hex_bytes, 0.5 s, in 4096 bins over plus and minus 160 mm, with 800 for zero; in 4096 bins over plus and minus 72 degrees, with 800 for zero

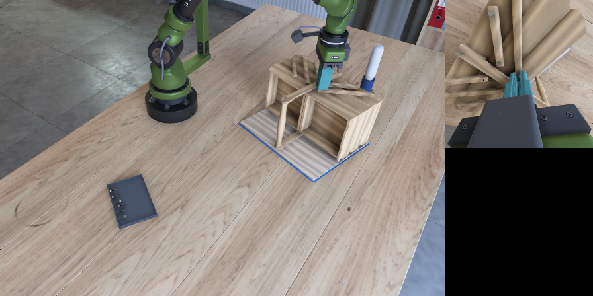R 275 579 859, 0 100 0, 1 0 -100, 6. Camera 1533, 0 69 72, 100 -1 0

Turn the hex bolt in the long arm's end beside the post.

8097FF7E580080DE78FFF
